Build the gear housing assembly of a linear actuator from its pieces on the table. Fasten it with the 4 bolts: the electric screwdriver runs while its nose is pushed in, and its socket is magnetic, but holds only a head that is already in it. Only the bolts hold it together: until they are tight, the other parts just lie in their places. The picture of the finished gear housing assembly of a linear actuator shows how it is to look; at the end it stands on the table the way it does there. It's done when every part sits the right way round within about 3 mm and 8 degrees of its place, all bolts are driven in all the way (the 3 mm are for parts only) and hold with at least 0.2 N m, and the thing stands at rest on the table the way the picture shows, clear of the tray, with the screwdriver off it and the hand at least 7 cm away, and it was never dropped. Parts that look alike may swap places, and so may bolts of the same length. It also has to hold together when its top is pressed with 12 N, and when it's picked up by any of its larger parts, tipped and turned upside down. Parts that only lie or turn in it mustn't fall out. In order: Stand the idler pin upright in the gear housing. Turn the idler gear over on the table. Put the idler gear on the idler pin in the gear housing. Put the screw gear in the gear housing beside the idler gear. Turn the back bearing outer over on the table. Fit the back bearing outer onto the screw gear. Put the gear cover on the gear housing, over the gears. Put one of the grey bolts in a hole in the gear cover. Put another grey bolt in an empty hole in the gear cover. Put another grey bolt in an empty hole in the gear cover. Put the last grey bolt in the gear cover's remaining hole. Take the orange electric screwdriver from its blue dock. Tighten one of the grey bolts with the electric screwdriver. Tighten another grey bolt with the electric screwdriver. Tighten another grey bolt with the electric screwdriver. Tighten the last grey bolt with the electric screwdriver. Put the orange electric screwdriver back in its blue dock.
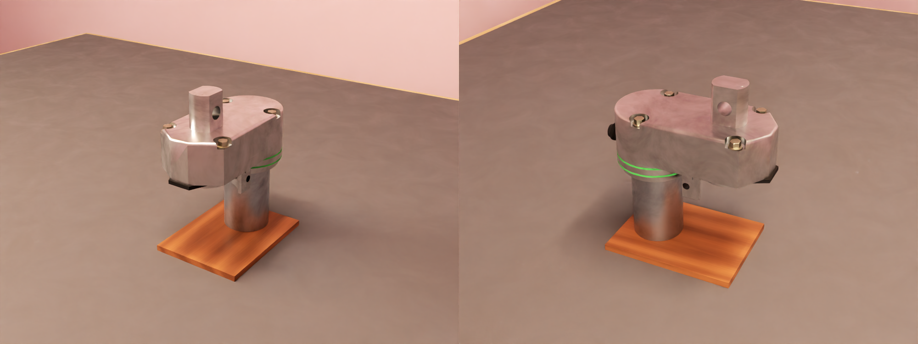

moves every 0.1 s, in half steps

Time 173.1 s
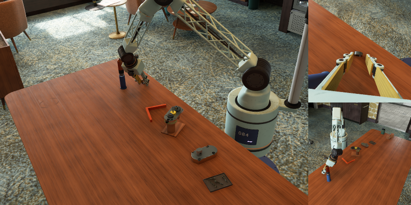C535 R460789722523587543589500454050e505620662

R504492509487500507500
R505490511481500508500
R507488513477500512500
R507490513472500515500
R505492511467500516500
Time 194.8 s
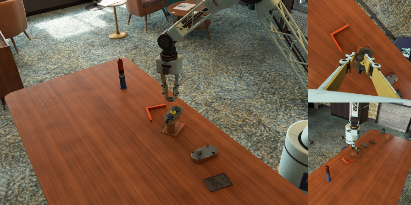C535 R506748611500600500592500461035e591594571

R516514491500530500500
R519516489500534500500
R519518489500536500500
R519518492500538500500
R519518492500536500500
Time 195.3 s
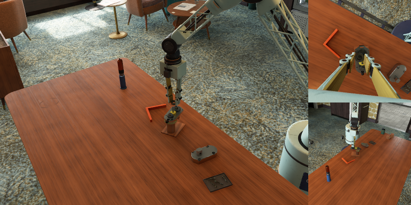C535 R510753608500600500575500434035e593593570

R516514491500530500500
R513510493500522500500
R507506495500516500500
R503504498
R502502499
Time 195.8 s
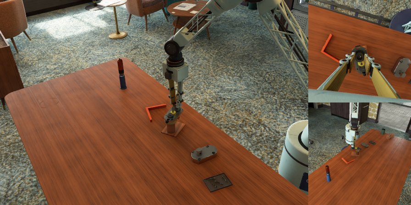C535 R513755607500600500564500423035e593593570

hold
hold
R500500500500502500500
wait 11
R502502499
R502504499
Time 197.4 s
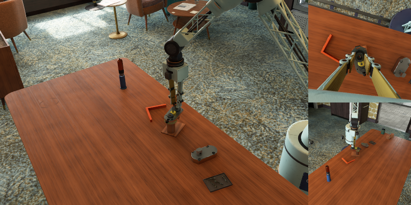C535 R513755607500600500564500423035e593593570

R500506500
R500506500
R500506500500498500500
R500504500500492500500
R500504500500486500500
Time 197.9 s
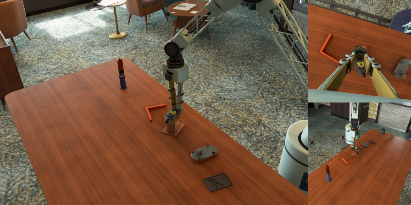C535 R513757607500600500565500424035e592593570

R501502502500478500500
R501502502500470500500
R498500501500466500500
R497502500500466500500
R499502498502468499500
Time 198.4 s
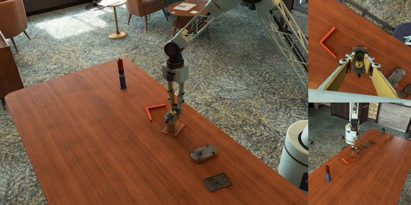C535 R513757607500600500583500444035e592594570

R500502497500468500500
R502500499500468500500
R503500500500466500500
R501500502500466500500
R500502503500468500500
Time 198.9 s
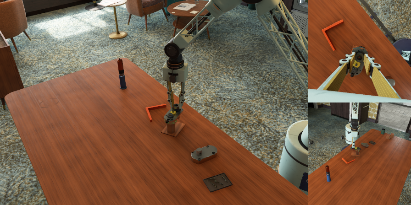C535 R513758607500600500596500471035e592594570

R498502501500474500500
R497502500500482500500
R499502498500490500500
R500504497
R502504499
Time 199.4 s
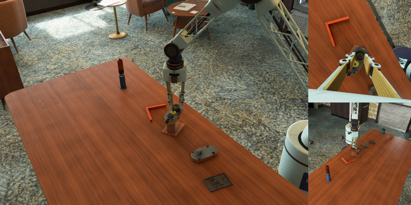C535 R513758607500600500599500486035e591594570

R500504500
R500506500
R500508500
R500508500
R500506500
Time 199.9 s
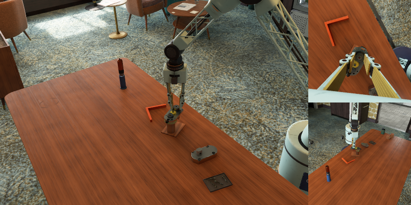C535 R513760607500600500599500485035e591595571

hold
R500502500
hold
hold
hold
R500502500500500500515
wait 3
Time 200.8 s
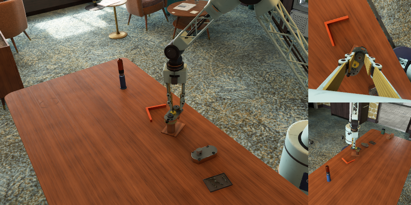C535 R513760607500600500599500485048e590595571

hold
hold
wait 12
R500498500
R500494500
R500484497
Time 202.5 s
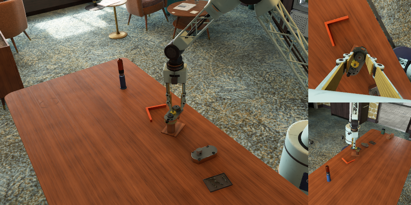C535 R513760607500600500599500485051e591595571

R503476493500502500500
R509468481500508500507
R516462467500514500500
R524460448500520500518
R534466431500528500500
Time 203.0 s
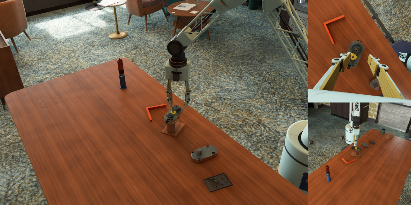C535 R517751599499600501597501474068e597589565

R540478418499534498510
R543488408499536498500
R544500407499536498510
R546510406499536498500
R544520407496536498504
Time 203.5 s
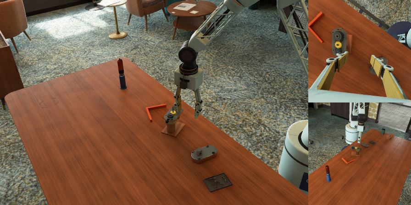C535 R528750575499600502583502444095e607581552

R543528408496536498500
R542534411496536498500
R541540412496536498500
R538548416496534498500
R536556420494530499500
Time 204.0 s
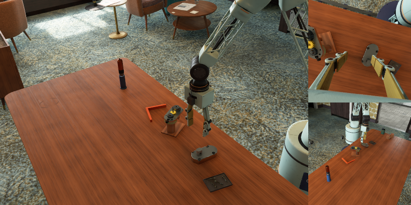C535 R538760552500600502561502421095e607580541

R533558430496526501500
R527554441497524500500
R522544455496518498500
R515532470496512498500
R508516484496506501500
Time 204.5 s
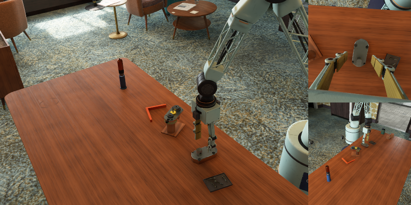C535 R544771540500600501547501411095e600583535

R503506493
hold
R500500500
hold
hold
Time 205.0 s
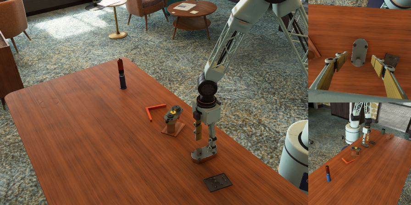C535 R544772539500600500546500411095e599583535

hold
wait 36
R500502500500500500503
R500508500500502500503
R500516503500502500496
R500524503
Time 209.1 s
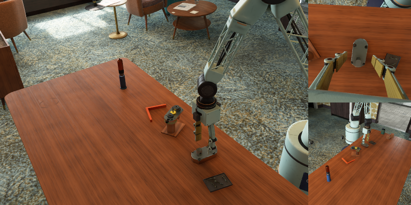C535 R544774540500600500546500411098e598584536

R500532503500500500491
R500538500
R500542500
R500540500
R498536501
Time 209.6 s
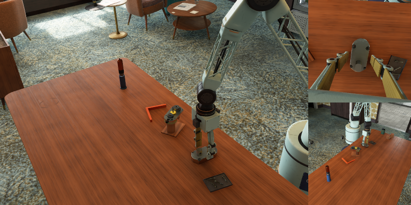C535 R544784540500600500546500411089e589590537

R500530500
R499522498500502500503
R502516499500502500503
R500510500501500502497
R500504500
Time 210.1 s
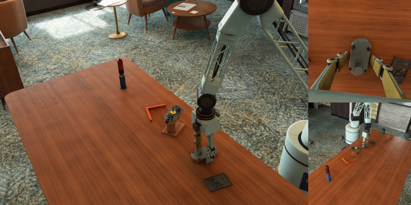C535 R544789540500600500545500411088e584593537

hold
hold
hold
R500502500500500500460
R500502500500500500460
R500500500499500498460
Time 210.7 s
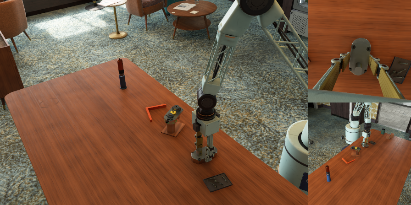C535 R544789540500600500545501411070e583593537

R500500500499500498490
R500500500500500500490
R500500500500500500490
hold
R500500500
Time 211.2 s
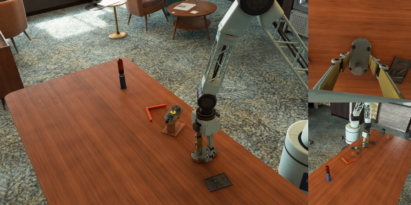C535 R544789540500600500545500411070e583593537

hold
hold
hold
hold
hold
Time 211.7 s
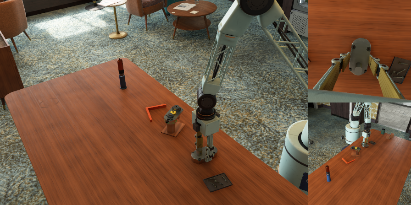C535 R544789540500600500545500411070e583593537

R500500500
hold
hold
hold
hold
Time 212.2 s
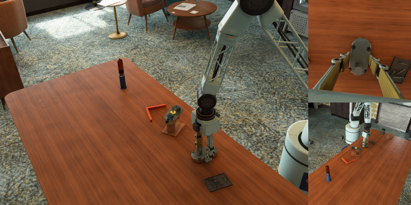C535 R544789540500600500545500411070e583593537

hold
R500498500
R500494500
R500488500
R498478501500498500500
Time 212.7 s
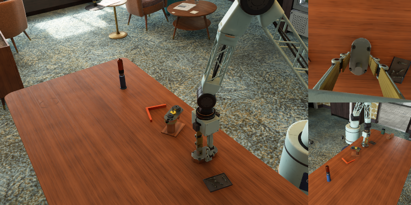C535 R544788540500600500545500411070e584593537

R498466504500494500500
R495458506500486500500
R490454510500478500500
R488452514500472500500
R487452516500466500500
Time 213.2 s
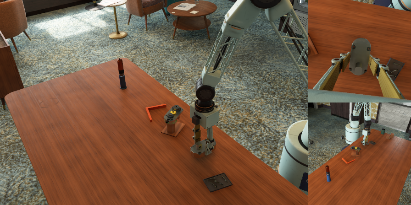C535 R542778542500600500558500419070e593587537

R486452518500464500500
R483452517500462500500
R486452518502462499500
R486452518501462502500
R486456518501462502500
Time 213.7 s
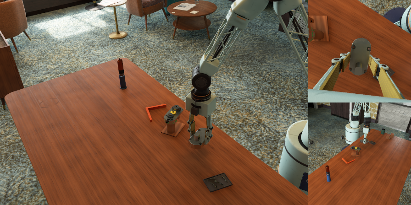C535 R539766546500600500582500443070e602582539

R486458518500462500500
R484460519502464499500
R484462519502464499500
R486462518500462500500
R486464518500462500500
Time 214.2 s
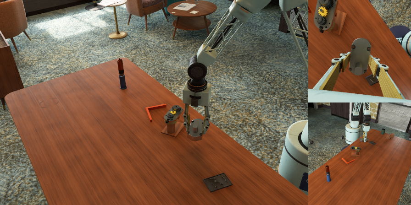C535 R535755551500600500597500475070e607579540

R484466516501462502500
R484470516501462502500
R486472518500462500500
R485474520500462500500
R484476519500464500500
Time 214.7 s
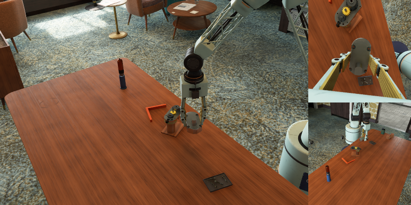C535 R531748556500600500600500510070e611578542

R486480518500464500500
R484482519501462502500
R486486518503462500500
R486486518501462502500
R484486516500462500500
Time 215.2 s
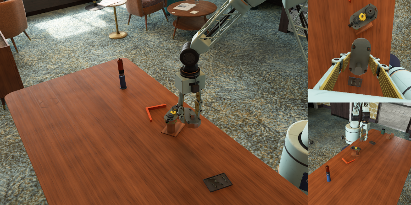C535 R527744561500600500590500543070e611578543

R486486518500462500500
R486488518500464500500
R484488519501464502500
R486488518501462502500
R486488518503462500500
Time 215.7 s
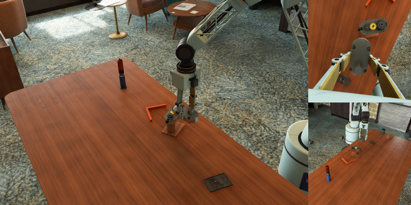C535 R523741565500600500570500571070e610578545

R486488518502462499500
R484488519500464500500
R484490519500464500500
R486490518501462502500
R484492516501462502500
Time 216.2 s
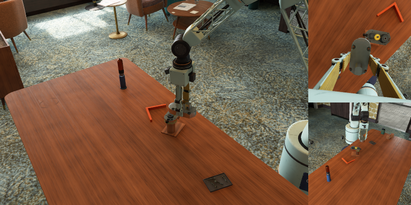C535 R519738570500600500542500591070e608580548

R486492518501462502500
R484492519500462500500
R485496520500462500500
R487500519500464500500
R486502518501464502500
